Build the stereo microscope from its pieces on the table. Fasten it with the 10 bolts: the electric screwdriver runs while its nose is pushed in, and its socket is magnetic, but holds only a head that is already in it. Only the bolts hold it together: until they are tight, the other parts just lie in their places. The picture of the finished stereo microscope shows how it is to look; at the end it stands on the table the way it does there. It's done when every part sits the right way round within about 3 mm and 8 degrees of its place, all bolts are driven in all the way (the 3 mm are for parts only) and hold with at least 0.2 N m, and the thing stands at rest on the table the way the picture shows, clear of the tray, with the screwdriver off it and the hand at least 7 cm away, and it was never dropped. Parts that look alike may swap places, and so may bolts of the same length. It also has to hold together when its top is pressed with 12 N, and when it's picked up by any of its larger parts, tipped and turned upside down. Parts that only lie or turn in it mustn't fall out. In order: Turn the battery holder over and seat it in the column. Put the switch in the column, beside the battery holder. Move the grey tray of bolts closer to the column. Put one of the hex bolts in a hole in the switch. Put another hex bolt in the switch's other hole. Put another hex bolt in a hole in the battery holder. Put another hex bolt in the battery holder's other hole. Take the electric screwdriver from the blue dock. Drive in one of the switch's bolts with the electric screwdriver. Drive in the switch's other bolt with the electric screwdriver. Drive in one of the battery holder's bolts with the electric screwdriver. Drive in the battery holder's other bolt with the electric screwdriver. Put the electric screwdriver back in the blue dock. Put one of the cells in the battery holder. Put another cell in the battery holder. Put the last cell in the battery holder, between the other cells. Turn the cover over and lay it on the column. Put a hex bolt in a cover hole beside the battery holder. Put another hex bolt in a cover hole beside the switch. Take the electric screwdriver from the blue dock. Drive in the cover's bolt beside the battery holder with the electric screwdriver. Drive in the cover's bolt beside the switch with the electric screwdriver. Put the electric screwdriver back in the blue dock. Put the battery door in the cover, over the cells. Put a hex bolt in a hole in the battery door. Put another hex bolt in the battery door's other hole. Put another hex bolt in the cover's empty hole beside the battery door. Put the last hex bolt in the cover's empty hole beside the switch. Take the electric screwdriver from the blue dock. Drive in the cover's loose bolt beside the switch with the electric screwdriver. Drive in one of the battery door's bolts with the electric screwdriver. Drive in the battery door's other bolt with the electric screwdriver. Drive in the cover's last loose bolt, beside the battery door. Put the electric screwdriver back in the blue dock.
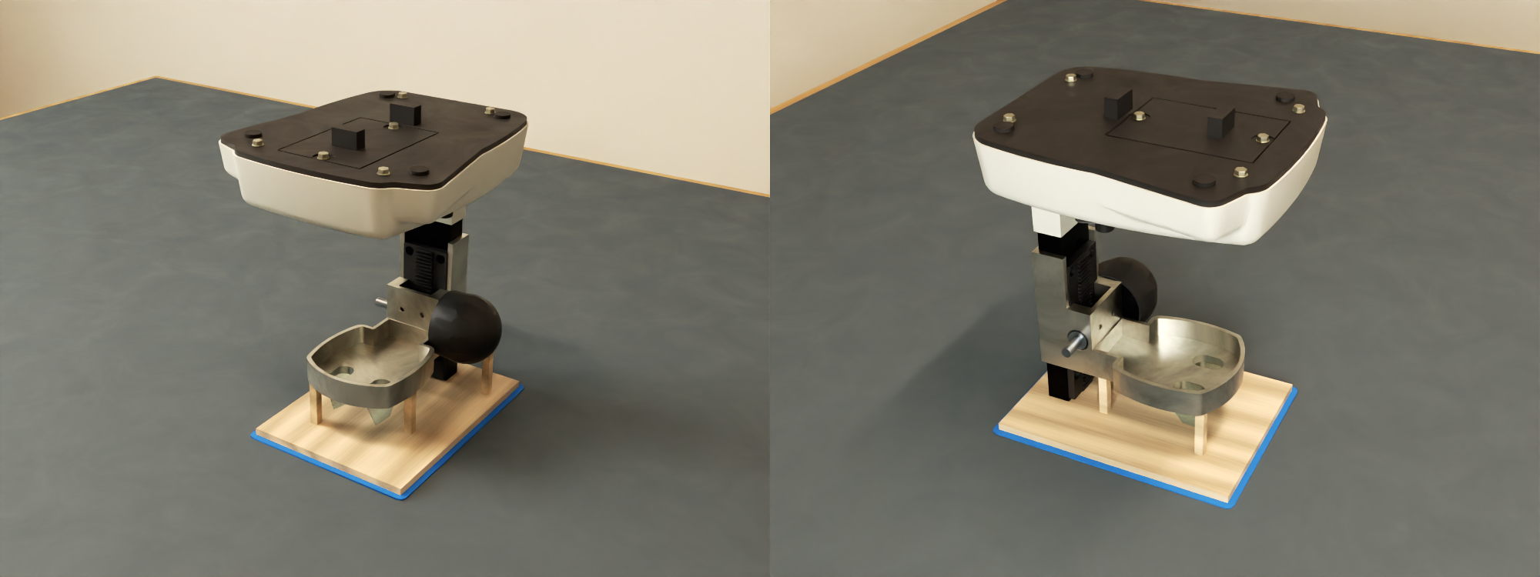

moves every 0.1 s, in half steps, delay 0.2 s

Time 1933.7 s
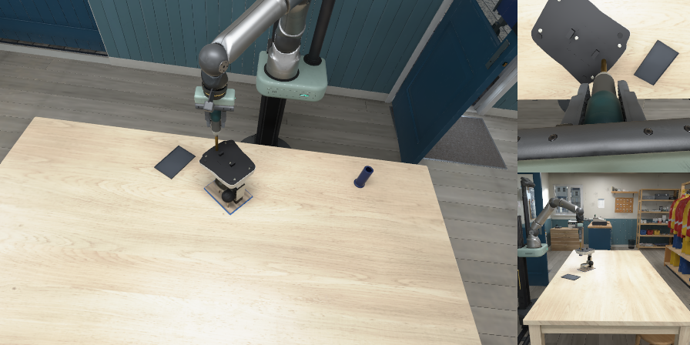C555 R482674412500600497400500498034e538595481

R500510500
R500510500
R500510500
R500512500
hold
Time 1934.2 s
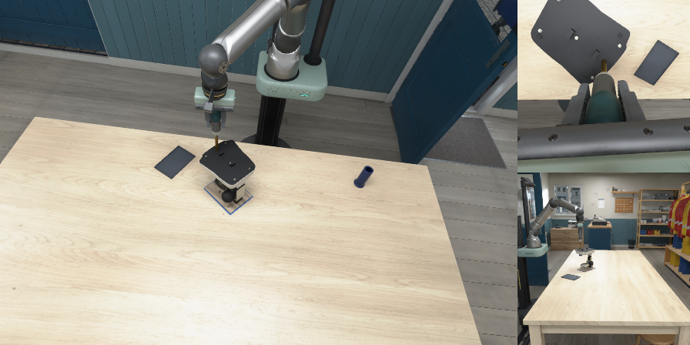C555 R482674412500600497400500498034e538595481

R500512500
hold
R500512500
hold
hold
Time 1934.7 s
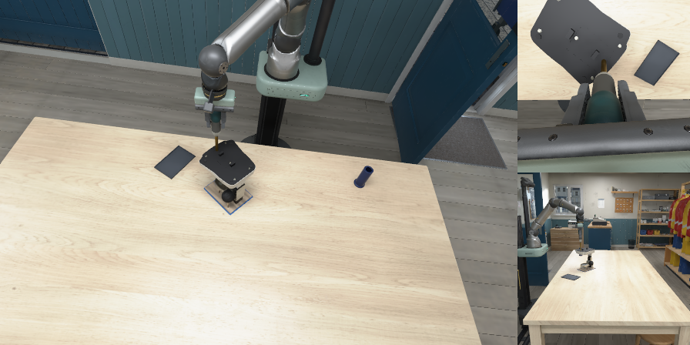C555 R482675412500600497400500498034e538595480

R500512500
hold
hold
R500512500
hold
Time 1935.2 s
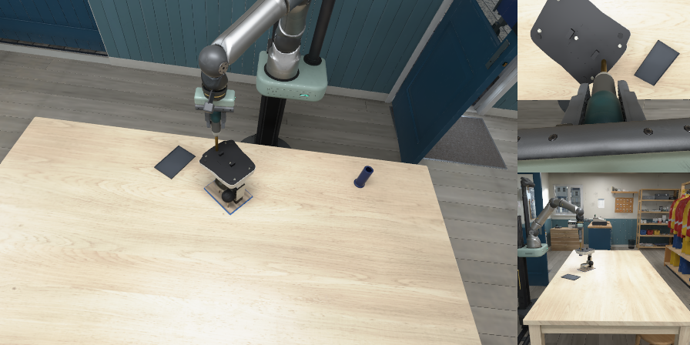C555 R482675412501600497400500498034e538595480

hold
hold
hold
R500512500
hold
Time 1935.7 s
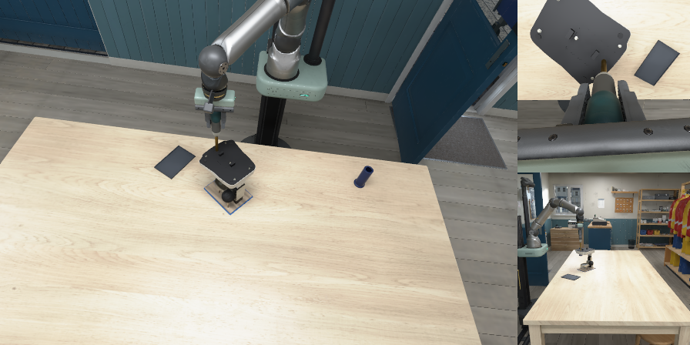C555 R482675412501600497400500498034e538596480

hold
hold
hold
hold
R500512500
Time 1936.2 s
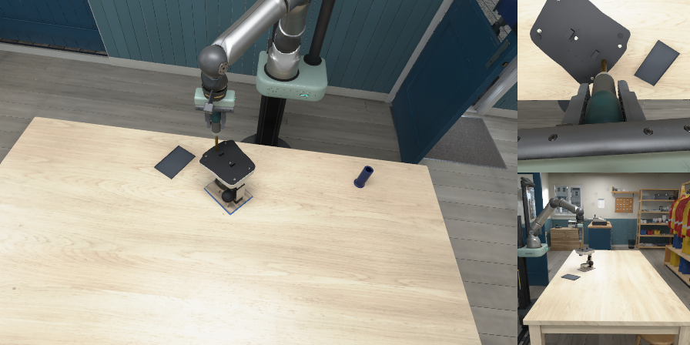C555 R482675412501600497400500498034e538596480

hold
hold
hold
hold
hold
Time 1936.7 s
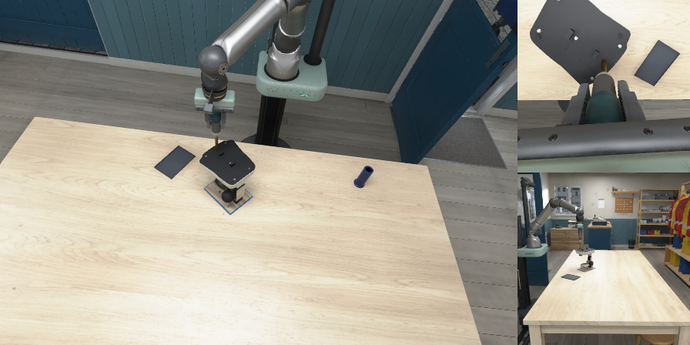C555 R482675412501600497400500498034e538596480

hold
hold
R500512500
hold
hold
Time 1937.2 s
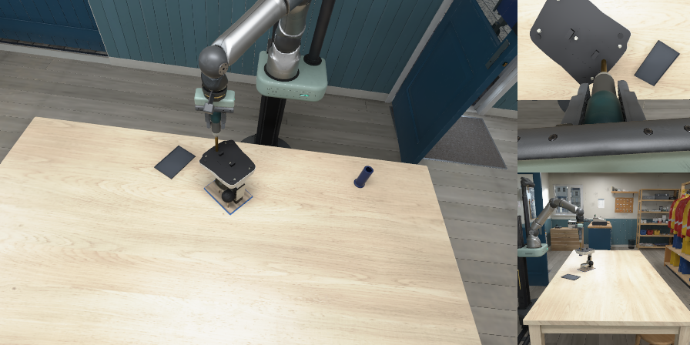C555 R482675412501600497400500498034e538596480

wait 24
R501510502
R501506502
R500500500
R500494500
R501484502
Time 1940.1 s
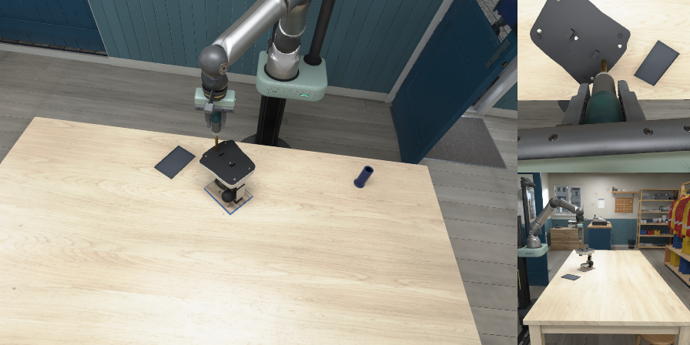C555 R482675412500600497400500498034e538595481

R504474507
R511468519
R521478532
R531490544
R529502545
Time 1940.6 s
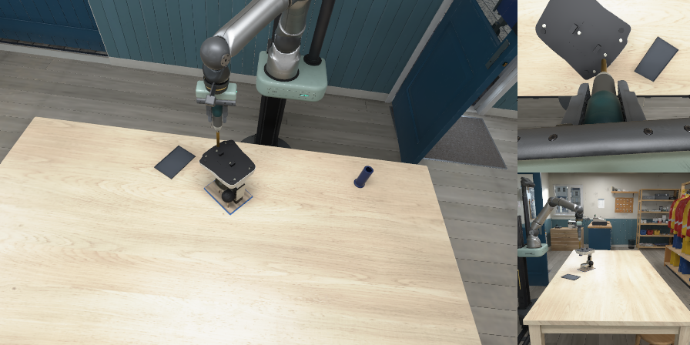C555 R484670415500600498400500498034e539593483

R519510528500500500500
R507512512
hold
R501500502
hold
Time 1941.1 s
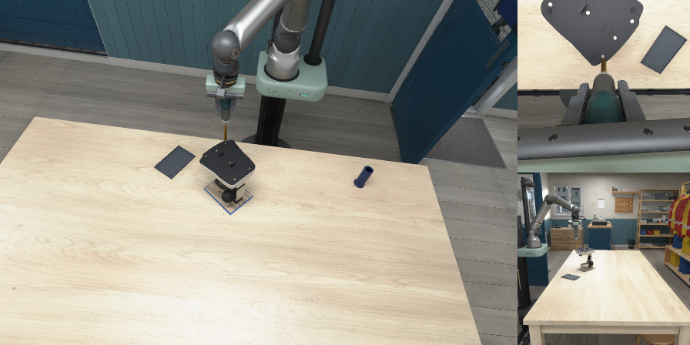C555 R489671423500600498400500498034e543587492

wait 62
R501498497
R501498495
R499500491
R501502490
R500502493
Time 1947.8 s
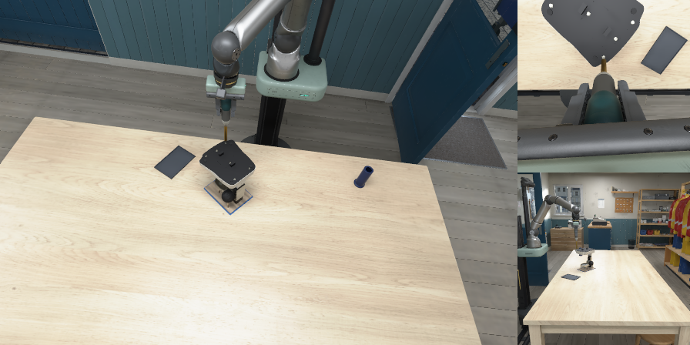C555 R489671422500600498400500498034e543588491

R501500497
R500500500
hold
hold
hold
hold
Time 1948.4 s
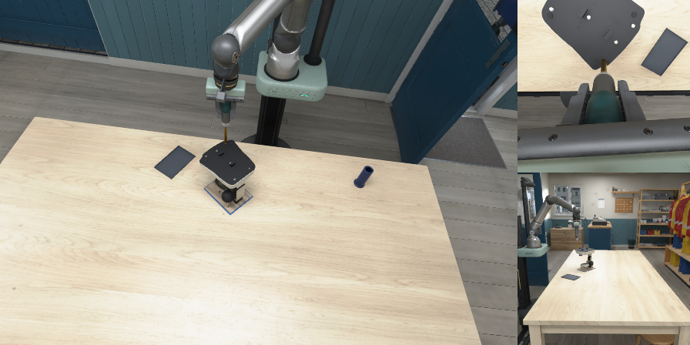C555 R489672421500600498400500498034e542589490

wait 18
R500502500
R500508500e499510503
R500512500
R500512500
R500510500e500508500
hold
hold
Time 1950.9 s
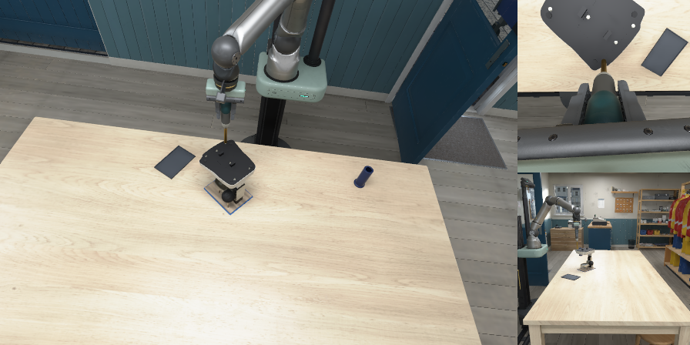C555 R489673421500600498400500498034e542590490

hold
hold
hold
hold
R500506500
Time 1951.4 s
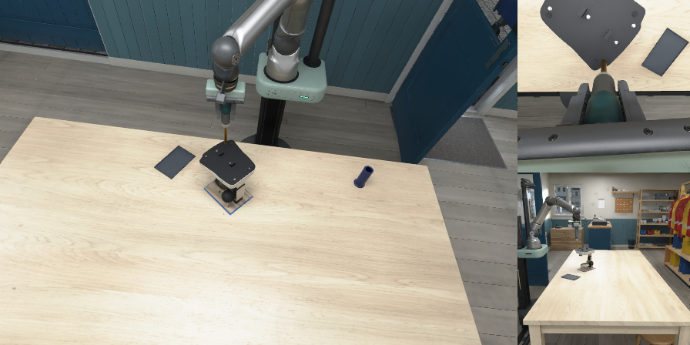C555 R489673421500600498400500498034e542591490

hold
hold
hold
hold
hold
